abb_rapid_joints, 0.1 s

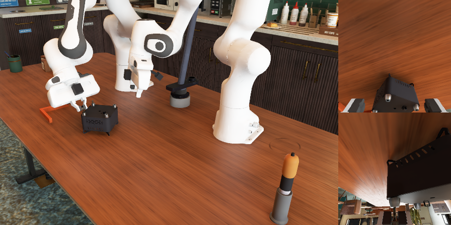R joints 12 20 19 133 71 29 -124, 495 -49 871, -5 61 -79, -100 -1 5, 8. L joints 19 -8 39 161 -1 17 38, 287 28 915, 16 -7 -99, 38 93 0, 80. Camera 975 980 1368, -61 -66 -43, -74 67 1
T_ROB_R: MoveAbsJ [12.1,19.6,19.4,133.2,70.9,29.1,-124.4], vmax, fine, tool0;
T_ROB_R: g_MoveTo 8.3;
T_ROB_L: MoveAbsJ [18.8,-8.4,39.4,161.0,-1.5,17.3,37.6], vmax, fine, tool0;
T_ROB_L: g_MoveTo 79.7;

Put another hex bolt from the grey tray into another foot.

T_ROB_R: MoveAbsJ [12.1,19.9,19.4,133.1,71.1,28.9,-124.7], vmax, fine, tool0;
T_ROB_R: g_MoveTo 5.5;
